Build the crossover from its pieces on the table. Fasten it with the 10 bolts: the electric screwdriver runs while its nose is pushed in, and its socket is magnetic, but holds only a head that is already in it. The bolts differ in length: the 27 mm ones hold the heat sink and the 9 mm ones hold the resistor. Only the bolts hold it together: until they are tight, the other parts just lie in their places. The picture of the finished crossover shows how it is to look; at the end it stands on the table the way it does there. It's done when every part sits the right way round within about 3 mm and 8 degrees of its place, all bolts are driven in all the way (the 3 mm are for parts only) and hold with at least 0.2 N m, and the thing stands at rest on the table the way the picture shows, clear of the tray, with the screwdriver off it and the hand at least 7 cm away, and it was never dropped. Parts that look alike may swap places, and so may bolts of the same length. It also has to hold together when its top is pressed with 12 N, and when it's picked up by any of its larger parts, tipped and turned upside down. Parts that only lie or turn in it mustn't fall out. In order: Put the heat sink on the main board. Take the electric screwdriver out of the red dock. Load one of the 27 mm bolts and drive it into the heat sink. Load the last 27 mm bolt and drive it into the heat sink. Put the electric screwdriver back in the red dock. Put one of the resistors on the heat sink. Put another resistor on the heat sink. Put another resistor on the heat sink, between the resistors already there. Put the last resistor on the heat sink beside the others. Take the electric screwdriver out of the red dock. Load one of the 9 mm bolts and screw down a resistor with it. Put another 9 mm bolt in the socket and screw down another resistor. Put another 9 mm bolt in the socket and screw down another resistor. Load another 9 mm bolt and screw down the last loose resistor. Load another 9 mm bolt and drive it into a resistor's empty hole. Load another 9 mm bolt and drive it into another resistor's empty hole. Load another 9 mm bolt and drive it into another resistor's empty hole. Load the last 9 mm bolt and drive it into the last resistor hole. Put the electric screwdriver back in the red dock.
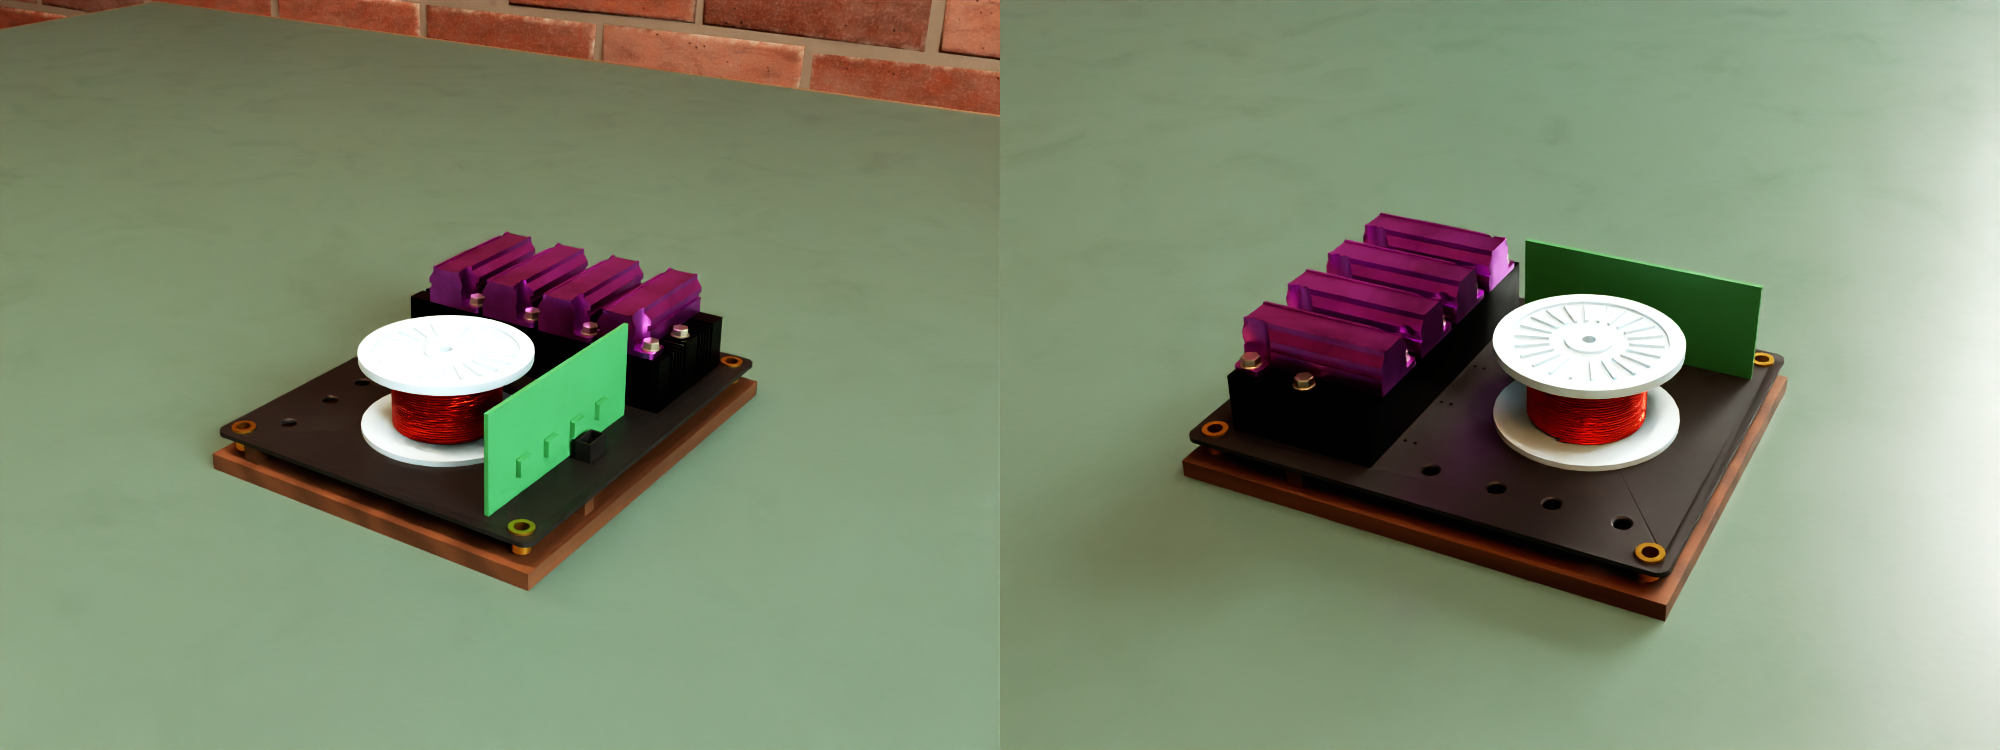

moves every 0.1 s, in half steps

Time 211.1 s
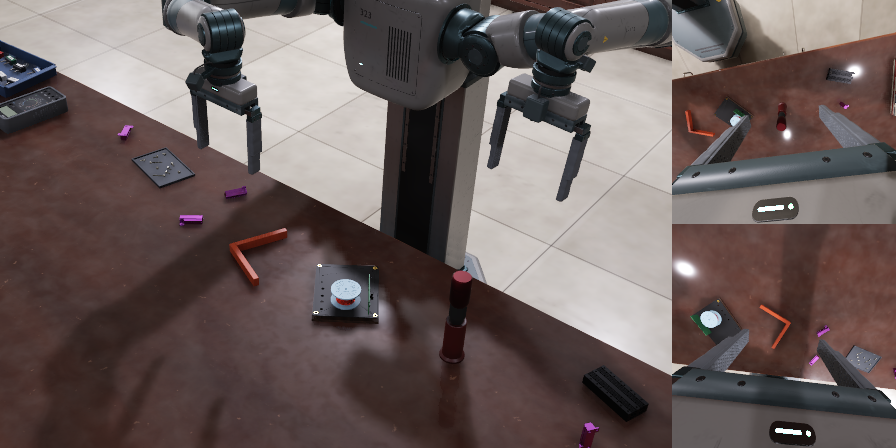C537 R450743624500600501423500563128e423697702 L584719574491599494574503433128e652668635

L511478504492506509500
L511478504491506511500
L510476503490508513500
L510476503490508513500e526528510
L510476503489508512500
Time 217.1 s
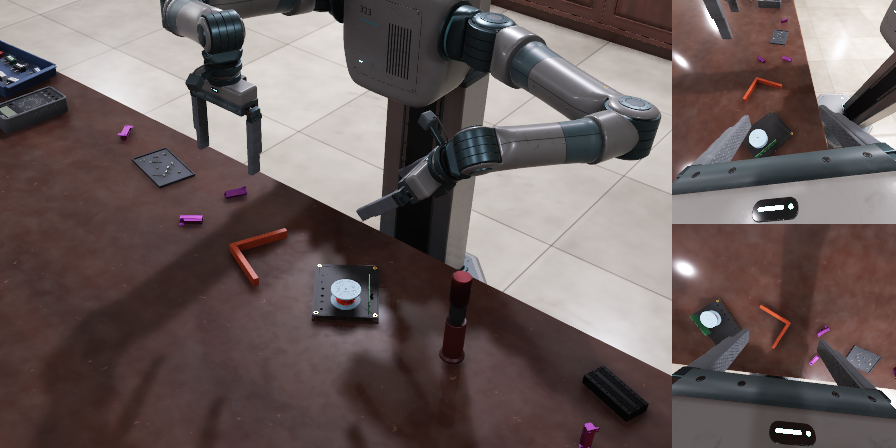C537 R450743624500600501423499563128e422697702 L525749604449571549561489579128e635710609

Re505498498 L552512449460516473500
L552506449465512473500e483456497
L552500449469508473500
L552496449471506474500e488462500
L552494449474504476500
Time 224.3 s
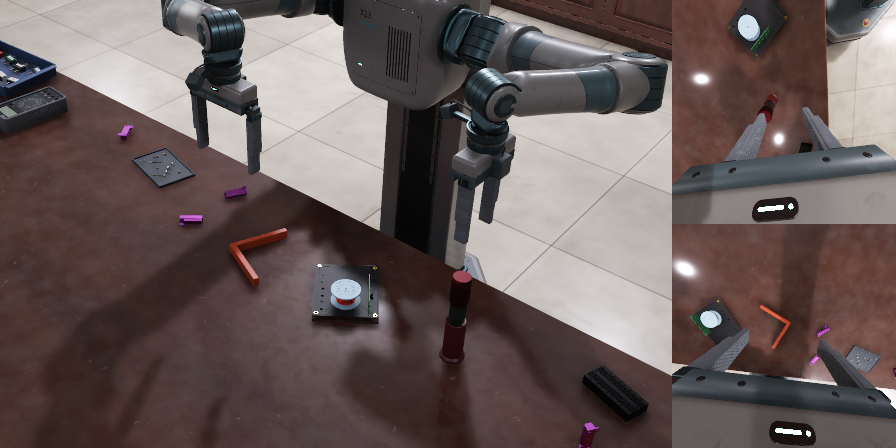C537 R450743625500600501423500563128e423697702 L564743569500600500565500576065e636690613

L571550460500510500500
L584558453498510499500
L589564452498512499500e538536514
L593566449498512499500
L593564449498514499500
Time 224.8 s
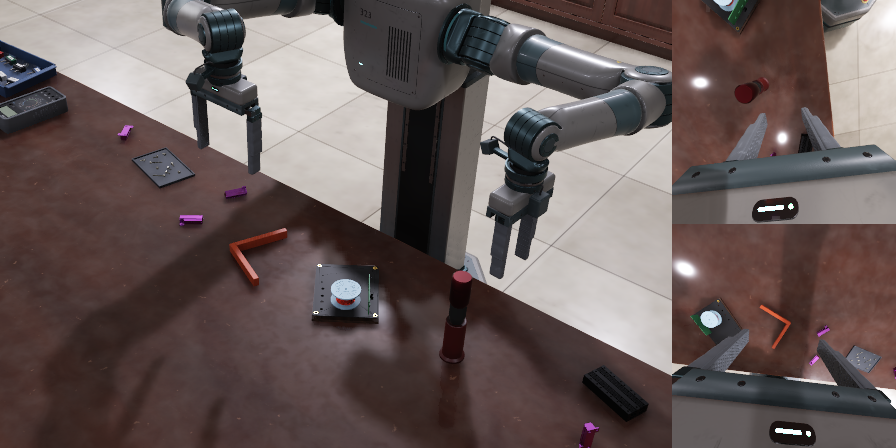C537 R450743624500600500423500563128e422697702 L581756559500600500570500571065e644699616

L593562449498514499500
L593562449498514499500
L590562450498512499500
L590564450498512499500
L588564449498512499500
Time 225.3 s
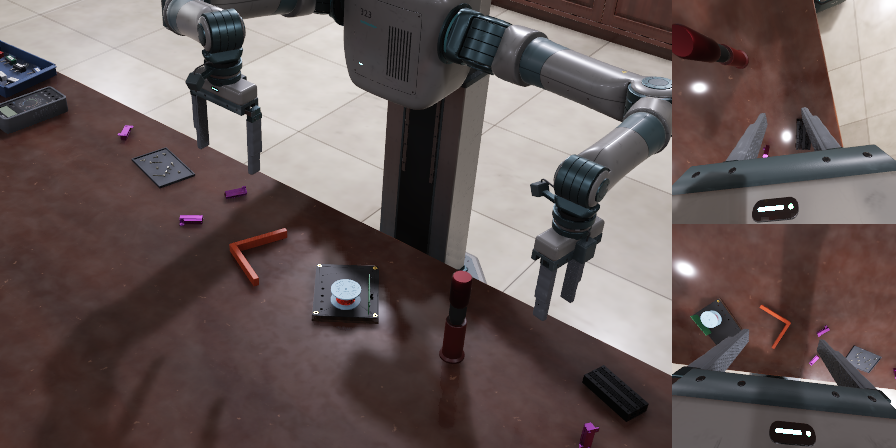C537 R450743624500600500423500563128e422697703 L601771548500600500577500564065e649706618

L590564450498512499500
L593564449498512499500
L593562454498514499500e485508489
L587560455498512499500
L574556462498512499500
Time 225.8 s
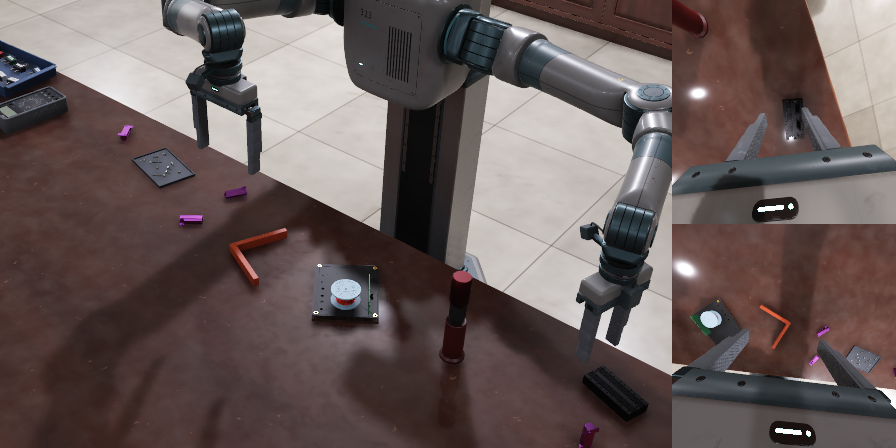C537 R450743624500600500423499563128e422697703 L621785537500600501583500556065e648709617

L559556469498508499500
L540552479498506499500e478524483
L523546488
L510534494
L503524499
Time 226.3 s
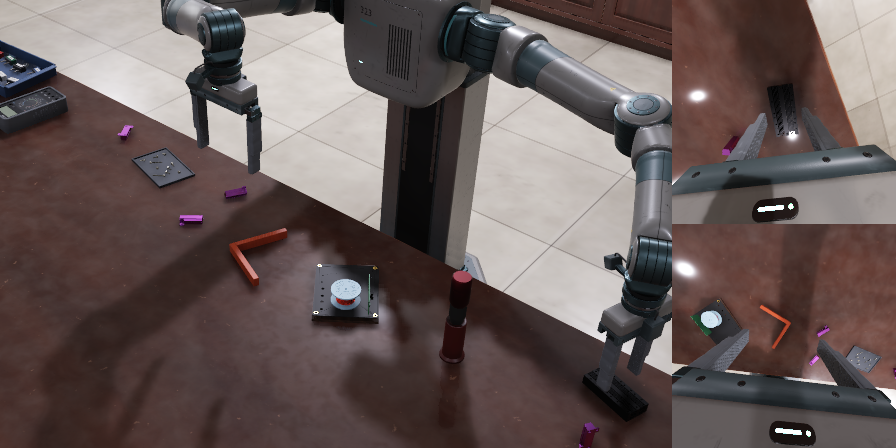C537 R450743624500600500423500563128e422696703 L629796532500600501585500552065e644713615

hold
hold
hold
hold
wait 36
L501500503
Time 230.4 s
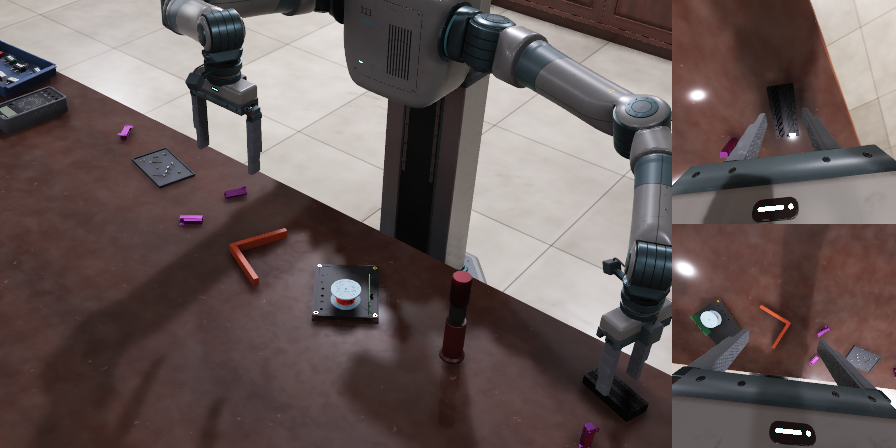C537 R450743624500600501423500563128e422696703 L629798531500600500585500552065e644713614

L500504504
L500512504
L500518504
L501524503
L501526503
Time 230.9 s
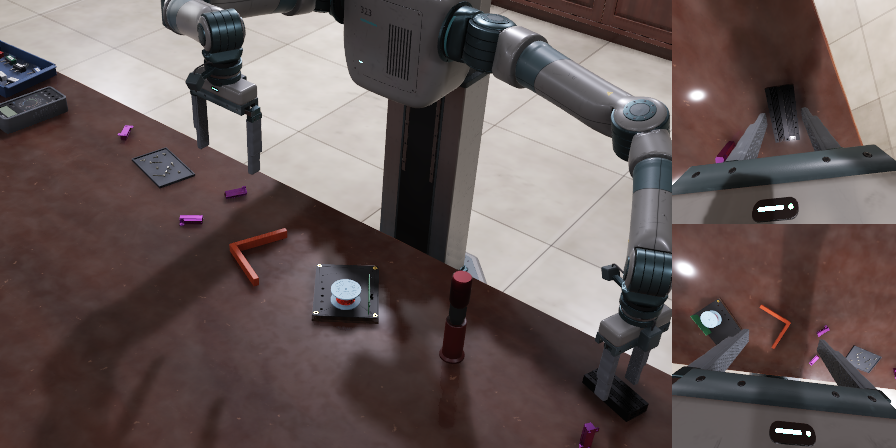C537 R450743624500600501423500563128e422696703 L629802532500600500585500552065e643714614

L500522504
L500516504
L499508502
hold
hold
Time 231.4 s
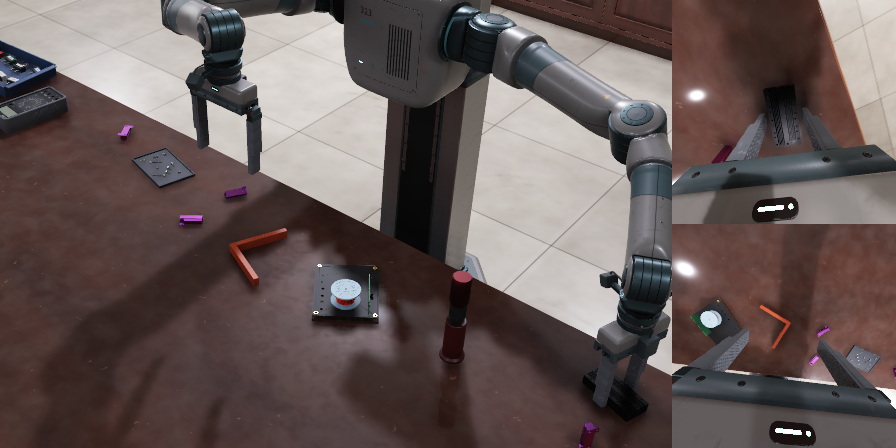C537 R450743624500600501423500563128e422696703 L630805531500600500585500552065e642716613

hold
L500496504500500500478
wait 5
L500496504500500500490
hold
hold
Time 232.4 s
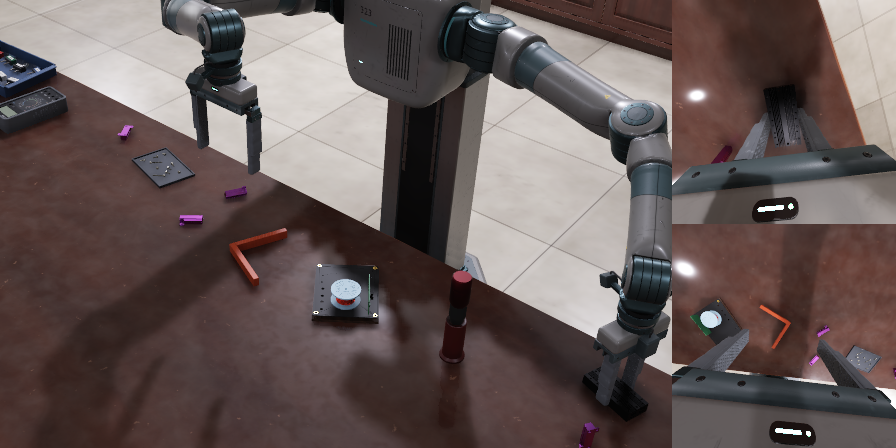C537 R450743624500600501423500563128e422696703 L629805532500600500585500552050e643716614

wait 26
L499494502
L501488503
L501476503
L501458503
L495440504
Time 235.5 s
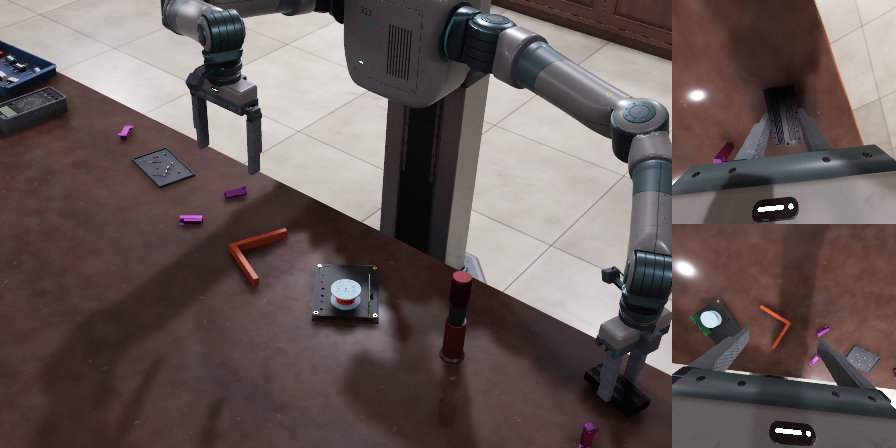C537 R450743624500600501423499563128e422696703 L630802531500600500585500552050e643715614

L488422509498498499500
L475410516498494499500
L460402526500492500500
L445398536502488501500
L436396544502486501500
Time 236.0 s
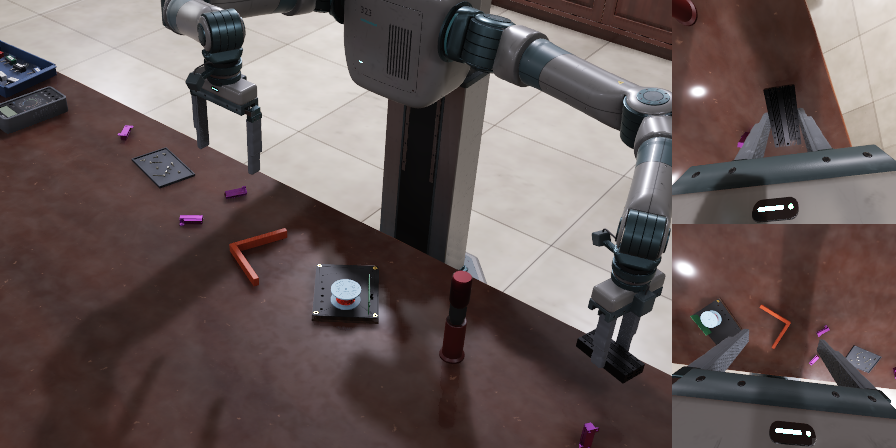C537 R450743624500600501423499563128e422696703 L622783535500600500582500557050e648710617

L430396550500482500500
L427396553500482500500
L422398553502482501500e496472500
L419400553502482501500
L418406555502482501500
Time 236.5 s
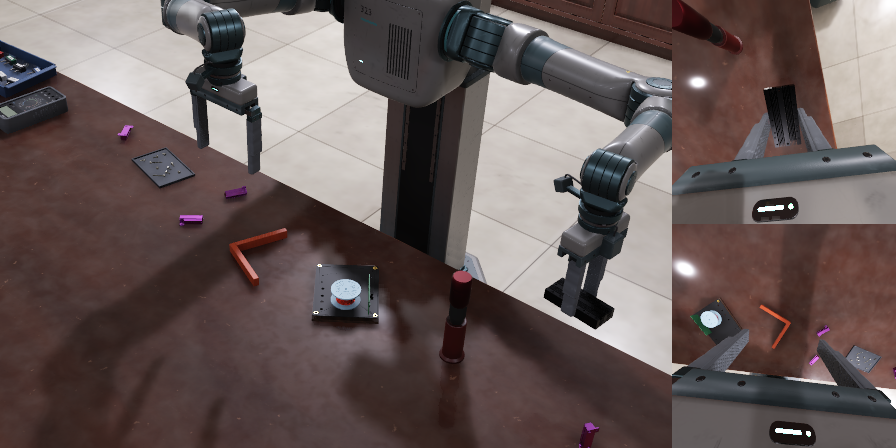C537 R450743624500600501423499563128e422696703 L607762546500600499574500567050e650706619

L414420559502480501500
L409438564502478501500
L401460570502476501500e477478487
L393478575502476501500
L386490576502474501500
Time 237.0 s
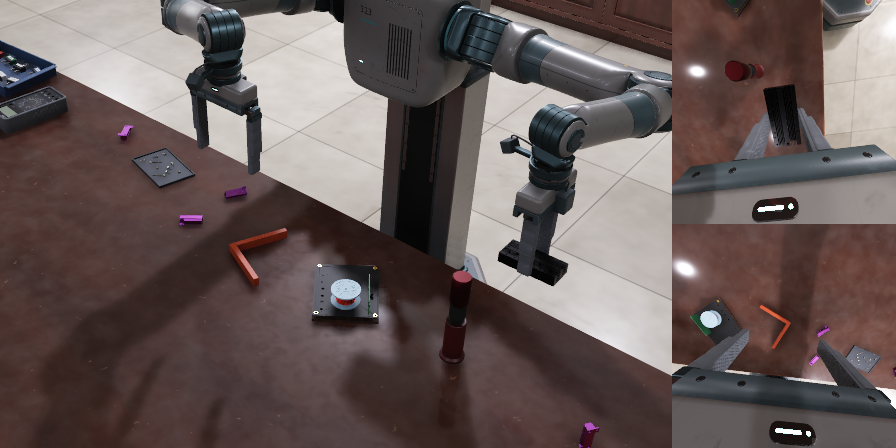C537 R450743624500600501423499563128e422696703 L586752559500600499561500579050e647701618

L383494577502474501500
L382498578502474501500e454476476
L383498581502474501500
L386498580502474501500
L386496580502472501500
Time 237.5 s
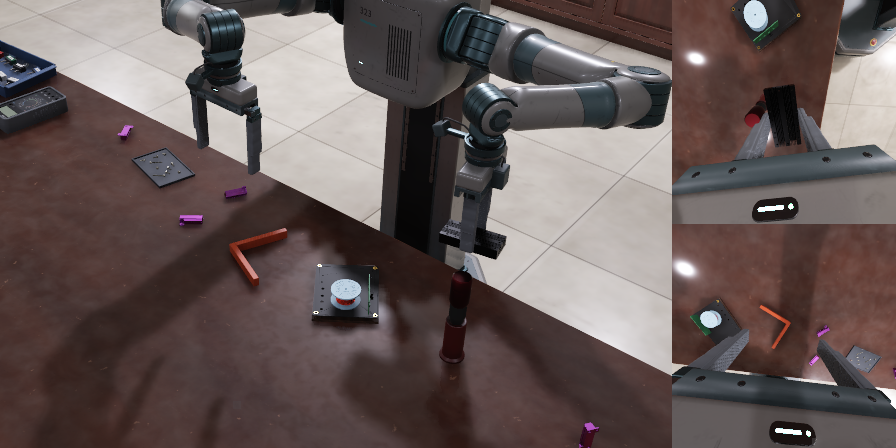C537 R450743624500600501423499563128e422696703 L562751575501600499545500589050e638697613

L384500579502474501500e429468471
L385506578502474501500
L392518574502476501500
L399534569501476503500
L406556564501478503500
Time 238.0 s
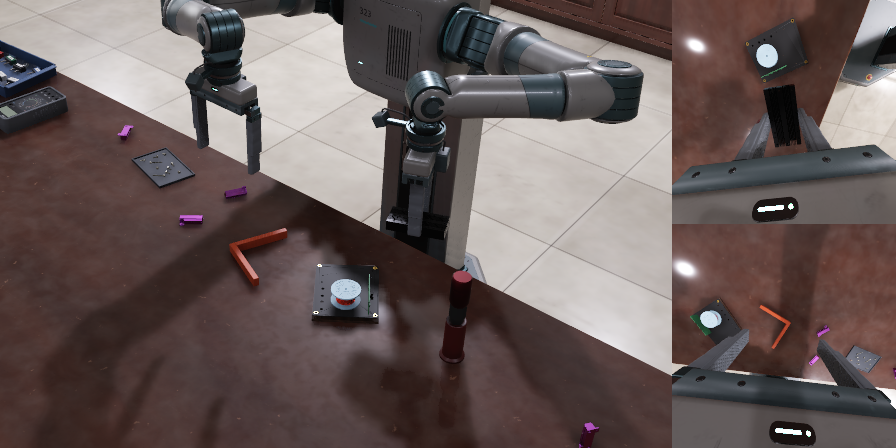C537 R450743624500600501423499563128e422696702 L539755590500600499527500596050e623691607

L412576558501480503500e423504473
L417590557500482500500
L418596555500482500500
L420602556500482500500
L422602553501482503500
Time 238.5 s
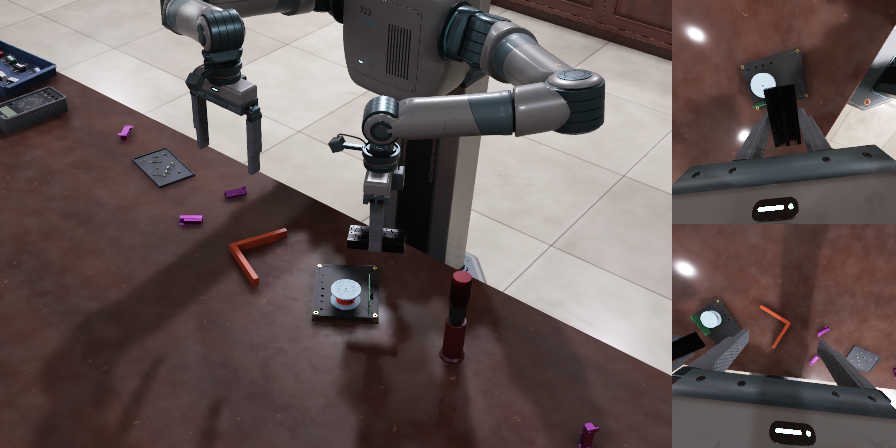C537 R450743624500600501423499563128e422696702 L521775601501600499514500599050e607693602

L429598552501484503500e414536481
L438592545501486503500
L450582536502488501500
L465572526
L480558514500496500500
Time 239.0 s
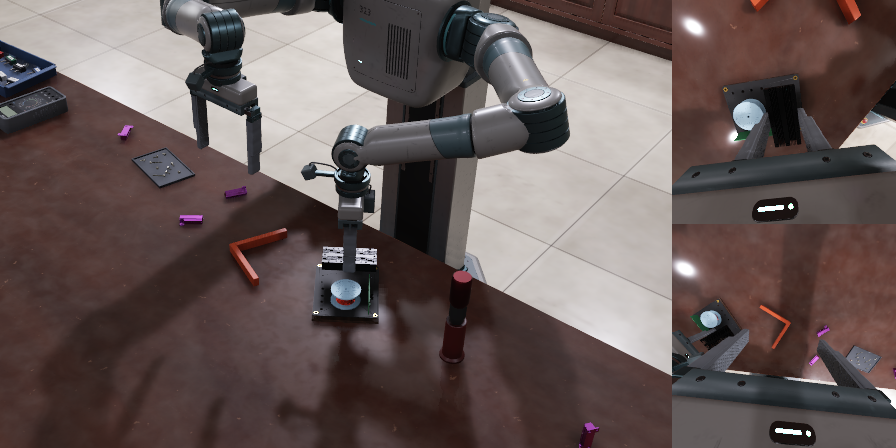C537 R450743624500600501423499563128e422696702 L510794608500600500505499600050e591701598

L491546508499498502500
L497530505
L500518504
hold
L501502503
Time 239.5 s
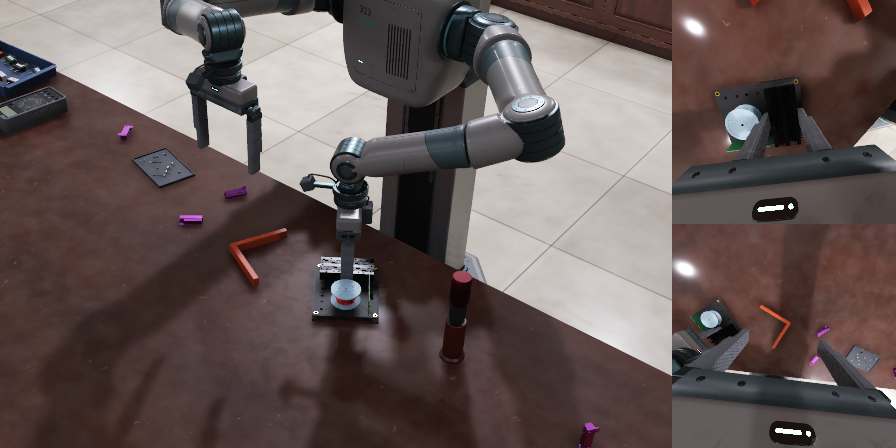C537 R450743624500600501423499563128e422696702 L509800609500600500504500600050e590705598

hold
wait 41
L501498503
L503500504
L503502504
L503504504
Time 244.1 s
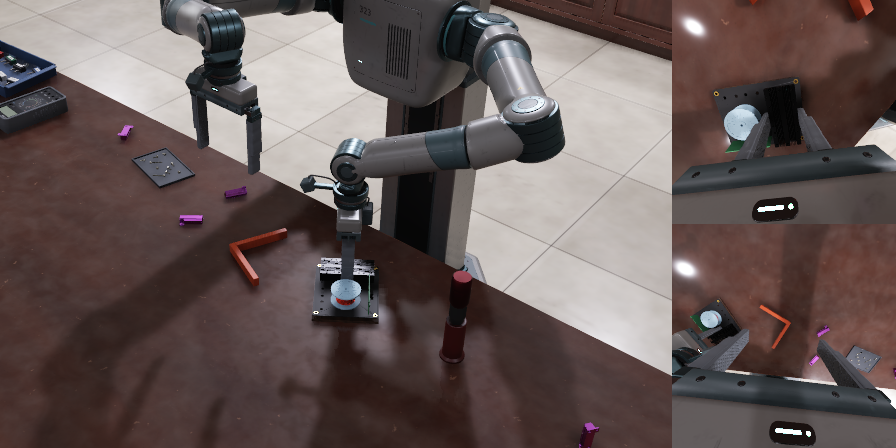C537 R450743624500600501423500563128e422696702 L510800609500600500504500600050e590706598

L501504503e491500500
L501504503
L499502502
L498502503
hold
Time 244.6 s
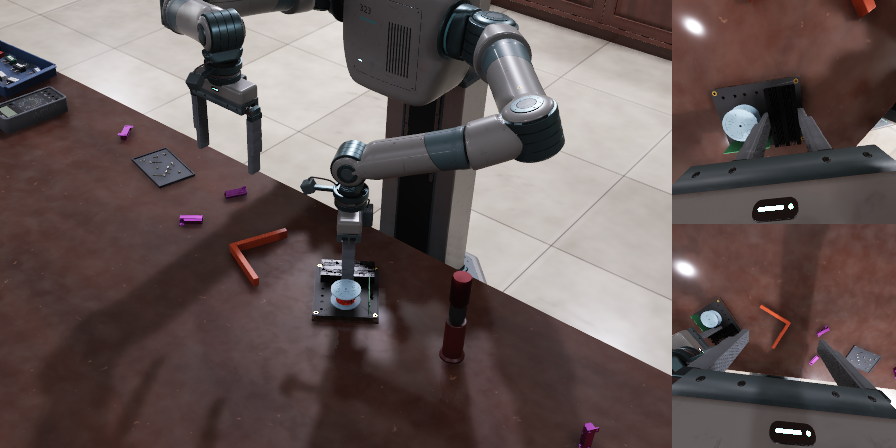C537 R450743625500600500423500563128e422695702 L510801609500600500504500600050e589705598

hold
hold
hold
hold
hold
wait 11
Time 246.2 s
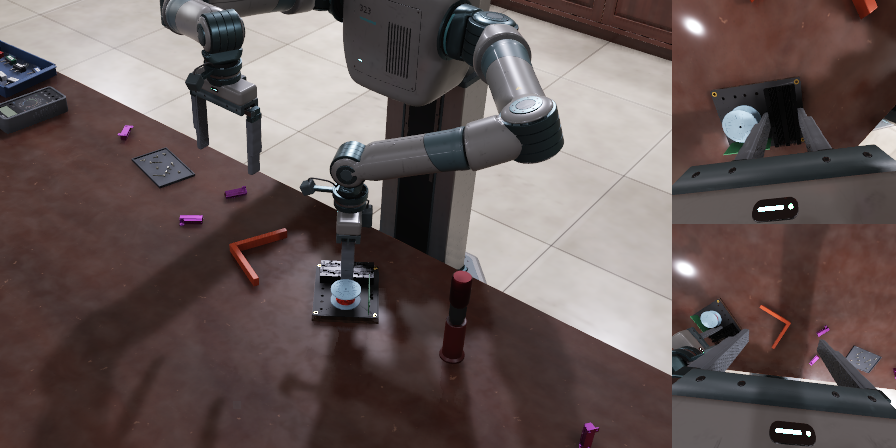C537 R450743624500600501423499563128e422696702 L509802609500600500504500600050e589706598

hold
hold
hold
hold
hold
hold
hold
hold
hold
hold
hold
hold
hold
hold
hold
hold
hold
hold
hold
hold
hold
hold
hold
hold
hold
L498500503
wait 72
L500500504
hold
hold
hold
hold
L500500504500500500514
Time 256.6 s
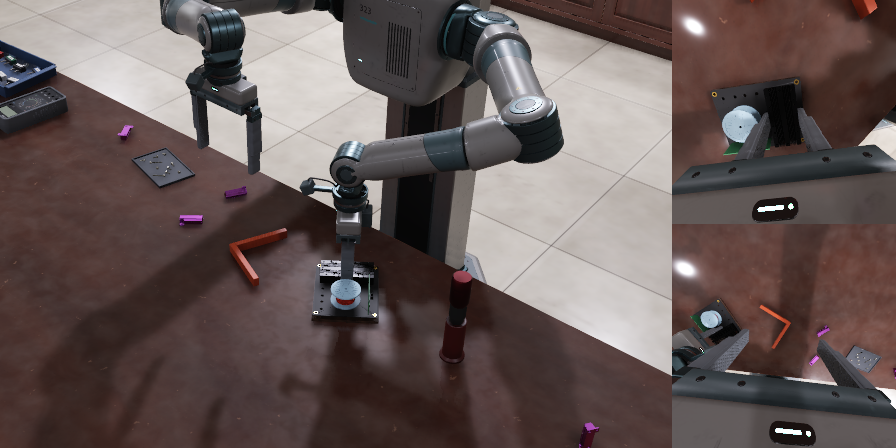C537 R450743624500600501423499563128e422696702 L509802609500600500504500600050e589706598

L500500504500500500507
hold
L499498502
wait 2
L499496502
L501488503
L501476503
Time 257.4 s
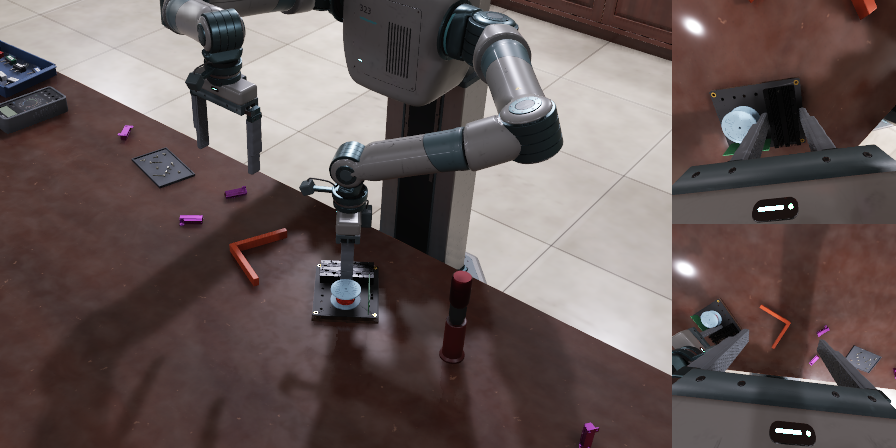C537 R450743624500600501423500563128e422695702 L509802609500600500504500600057e589706598

L501460503
L499442502
L501420503
L501402503
L503386499e513444510
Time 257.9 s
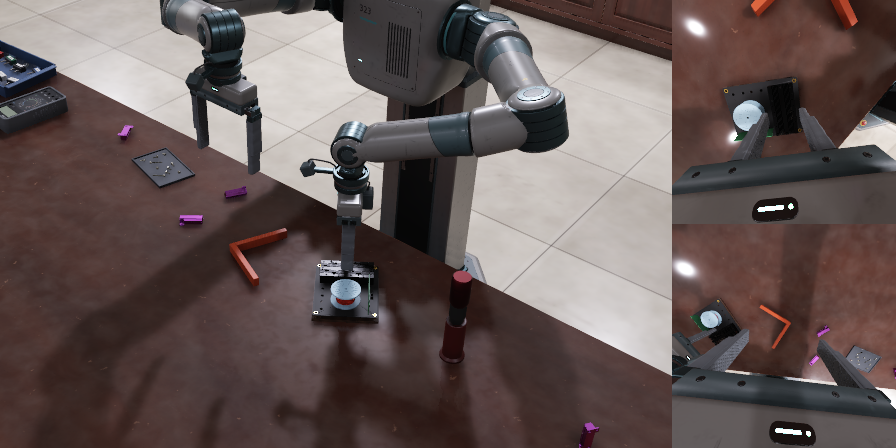C537 R450743624500600501423500563128e422696702 L509789609499600500504500600057e591700598

L508384493500500500505
L520394481
L535410467
L553430447
L568444433e565488511
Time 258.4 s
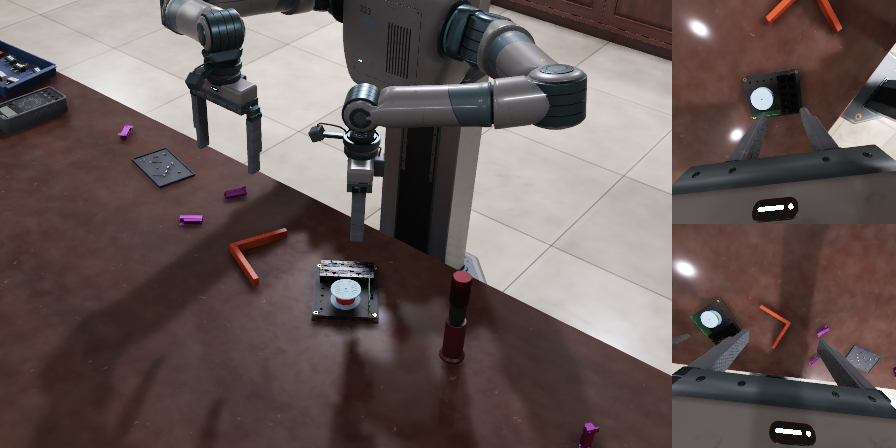C537 R450743625500600501423500563128e422696702 L514768604499600500504500600062e600691601

L577454424
L583460418
L584466412
L586468408
L584468407e549504514
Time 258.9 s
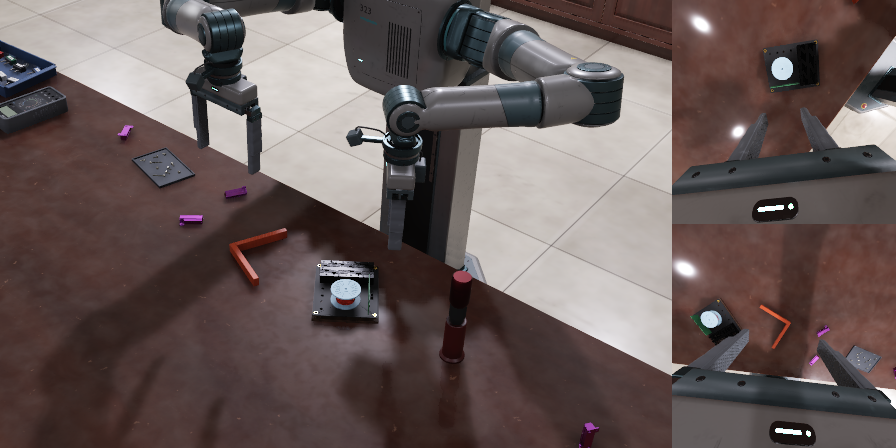C537 R450743624500600500423500563128e422696703 L532760585499600500504500600062e616691604

L584466407
L586462408
L585462410
L582470415
L572482426
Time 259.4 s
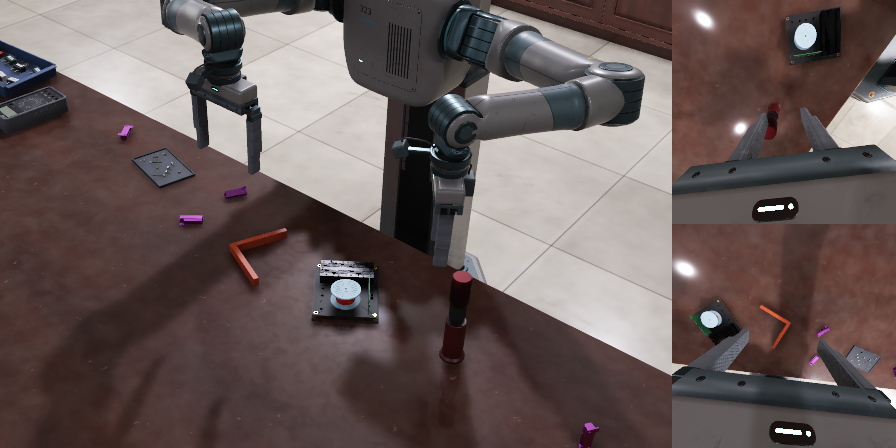C537 R450743624500600500423500563128e422696703 L550753565499600501504499600062e625692607

L556496442
L538508462497500498500e503502499
L522514481
L510514494
hold
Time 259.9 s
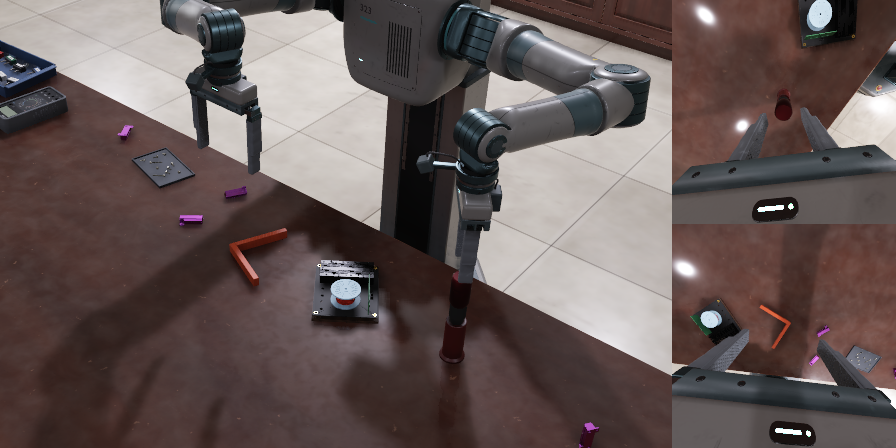C537 R450743624500600501423500563128e422695703 L559754557500600500504500600062e627693608

hold
hold
hold
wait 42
L501502503
L501510503
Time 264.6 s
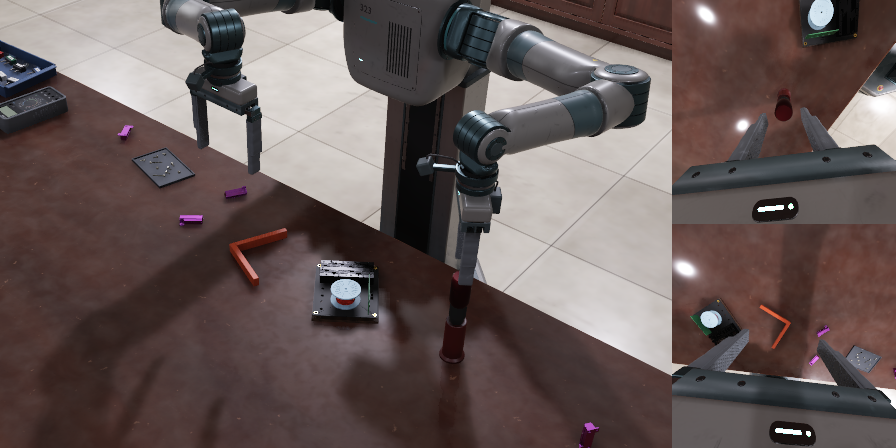C537 R450743624500600501423500563128e422695703 L559755557500600499504501600062e627694608

L499526502
L497542501
L496556503
L498564503
L500564504500498500500
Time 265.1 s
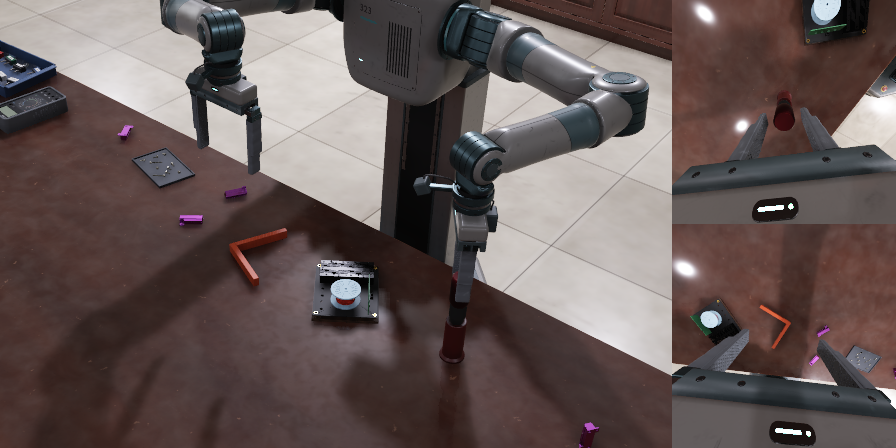C537 R450743624500600501423500563128e422695703 L558766556500600500504500600062e627697607

L500558504
L500544504
L500530504
L501516503
hold
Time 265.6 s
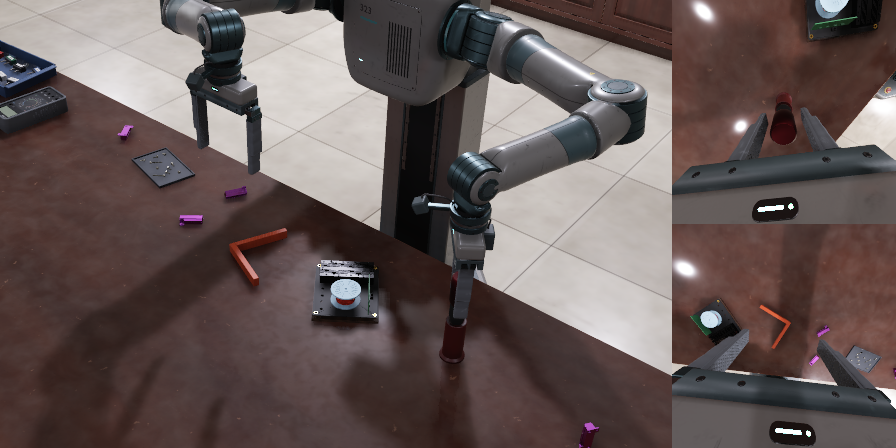C537 R450743624500600501423500563128e422695703 L558774557500600500503500600062e628701607

hold
hold
L500496504500500500460
L500496504500500500460
L500496504500500500460
L500498504500500500490
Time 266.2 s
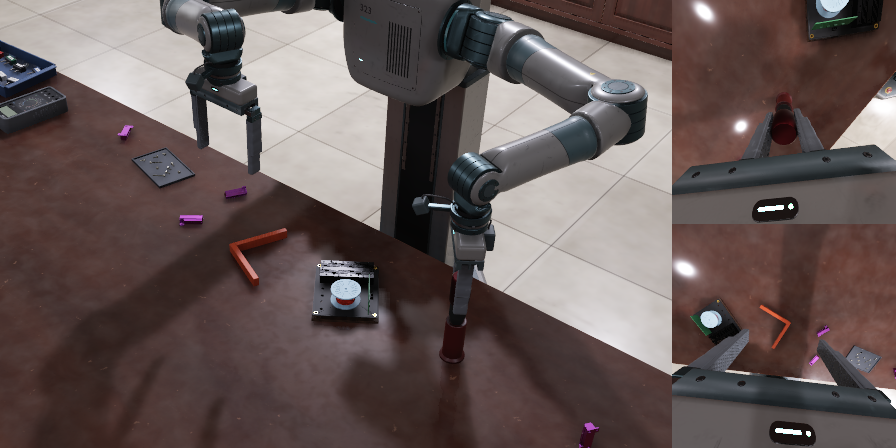C537 R450743624500600501423499563128e422695703 L558774557500600499503501600038e628701607

L500498504500500500490
L500498504500500500490
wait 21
R497498505 L500496504
R490500513 L500490504
R479502525e482492520 L500482504
R461504545e463486541 L500464504e491484500
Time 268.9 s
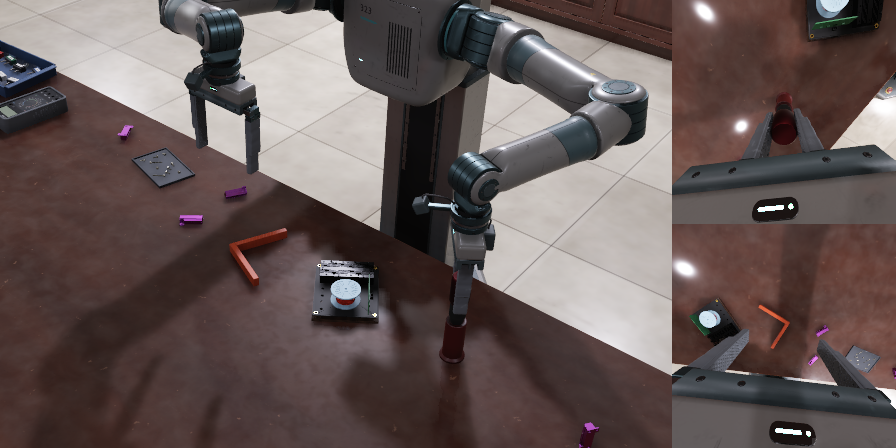C537 R448743626500600501423499563128e420695704 L559774557500600499503501600038e628701607

R443506564 L500444504
R428510583 L498428503
R417514594 L496420503
R410516599 L496420503
R407514599 L496420503
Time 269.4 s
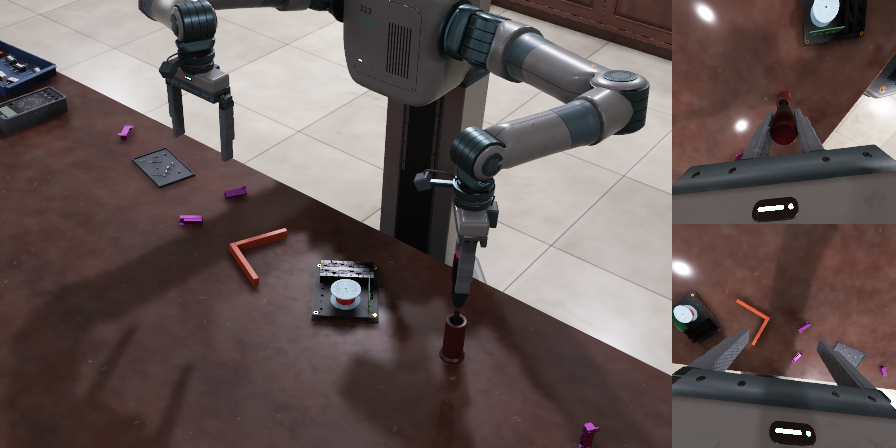C537 R433746642500600500423500563128e406696721 L558761557500600500503500600038e627696607

R410512599 L497422505
R410510599 L494424510
R410512599 L483436522
R410514599 L468452537e479474497
R409516600 L445472556
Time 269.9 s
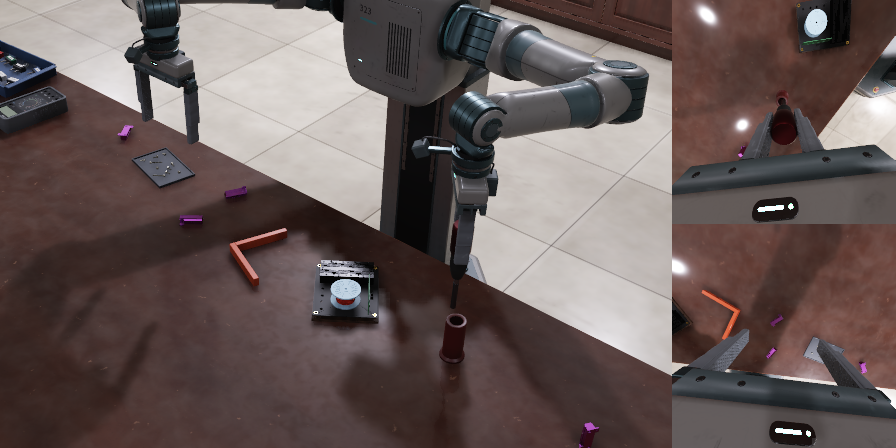C537 R414749662500600500423500563128e394700743 L556747559500600499503501600038e626691608

R409516600e467514603 L425486572
R415514594 L411496585
R428512583 L407500592
R447508562 L408502595e442482488
R465504542 L410504594
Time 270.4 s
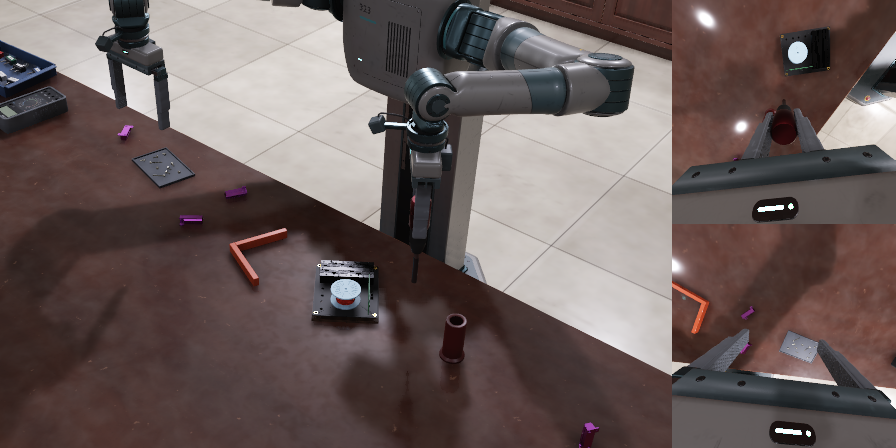C537 R396752680500600500423500563128e388703763 L537746576500600499503501600038e617687606

R481500521 L410504594
L410504594e428478489
L410504594
L410504594
L411506592
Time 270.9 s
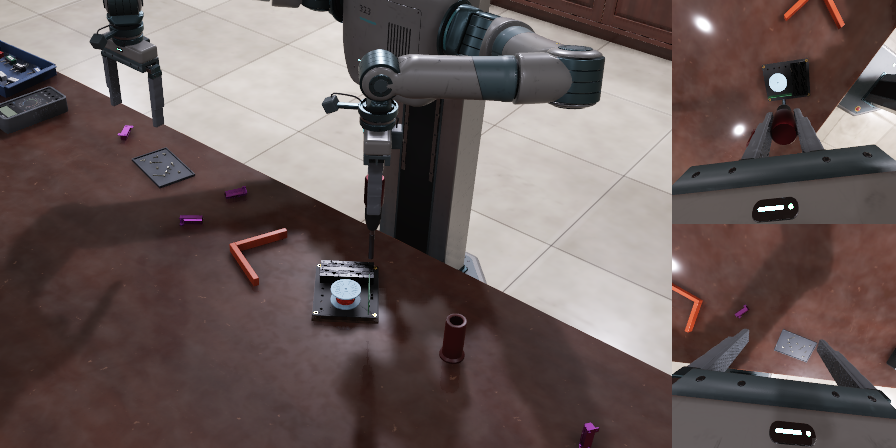C537 R394752683500600501423500563128e388703766 L518748596500600499503501600038e603682604

L410506591e406480495
L408506590
L405504591
L406504594e391482510
L406504594
